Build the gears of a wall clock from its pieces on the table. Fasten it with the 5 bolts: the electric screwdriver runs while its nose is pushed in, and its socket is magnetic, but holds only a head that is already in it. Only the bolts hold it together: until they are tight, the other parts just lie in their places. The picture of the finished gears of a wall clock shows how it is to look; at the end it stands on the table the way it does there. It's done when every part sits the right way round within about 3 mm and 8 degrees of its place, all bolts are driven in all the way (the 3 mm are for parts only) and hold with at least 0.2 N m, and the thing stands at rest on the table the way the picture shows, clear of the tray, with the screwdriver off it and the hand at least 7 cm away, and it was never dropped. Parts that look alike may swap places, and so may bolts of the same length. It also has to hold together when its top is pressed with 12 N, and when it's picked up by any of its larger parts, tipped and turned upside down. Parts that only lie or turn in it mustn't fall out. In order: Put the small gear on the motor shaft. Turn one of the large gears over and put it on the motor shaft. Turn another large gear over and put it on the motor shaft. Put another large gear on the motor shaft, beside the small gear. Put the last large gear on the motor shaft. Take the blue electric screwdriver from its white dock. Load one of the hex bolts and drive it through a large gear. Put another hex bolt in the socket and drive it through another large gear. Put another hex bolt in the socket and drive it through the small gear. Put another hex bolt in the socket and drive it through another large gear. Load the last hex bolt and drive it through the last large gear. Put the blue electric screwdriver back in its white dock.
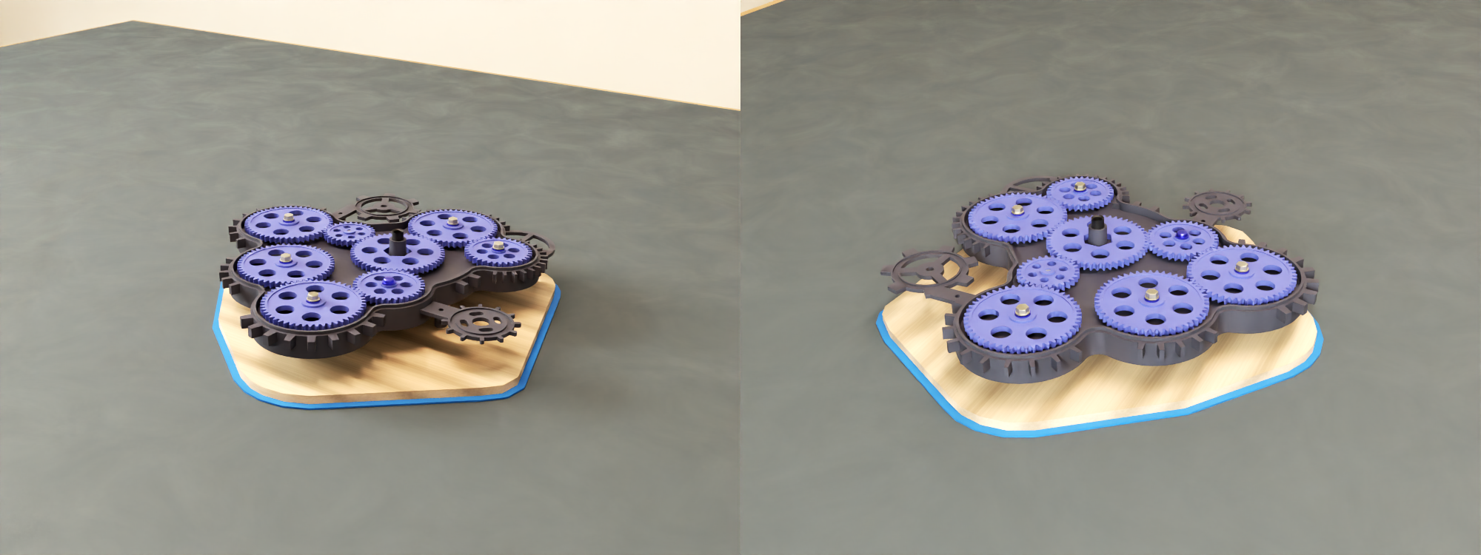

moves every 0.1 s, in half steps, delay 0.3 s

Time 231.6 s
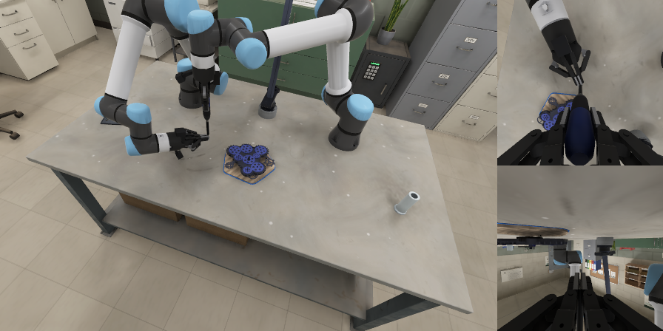C549 R460677444588518544455500589002 L463636445500600500493500600030

hold
L500502500502500499500
hold
hold
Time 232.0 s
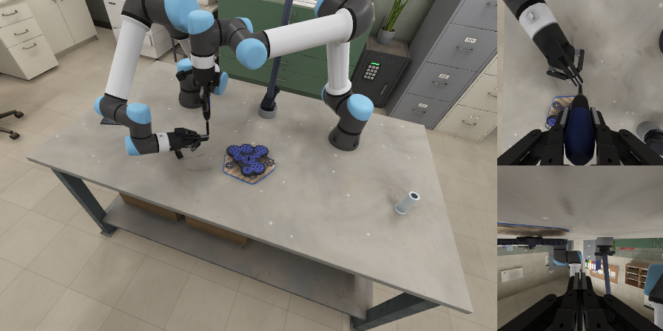C549 R460677444588518544455500589002 L463636445500600500507500600030

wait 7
L500500500
L500498500
L500496500500504500500
L500498500500510500500
L500498500500518500500
L501498502500522500500
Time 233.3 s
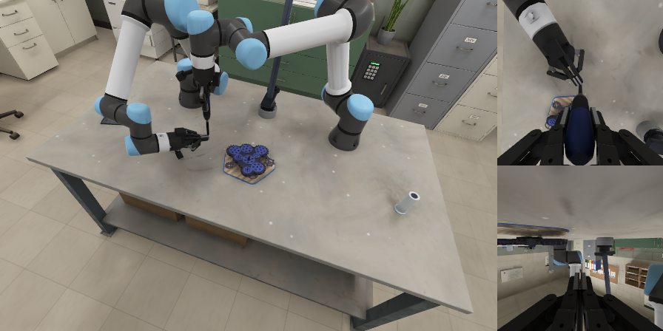C549 R460677444588518544455500589002 L463636445500600501508499600030

L501498502500526500500
L498498501502528499500
L497498499502530499500
L499500498500530500500
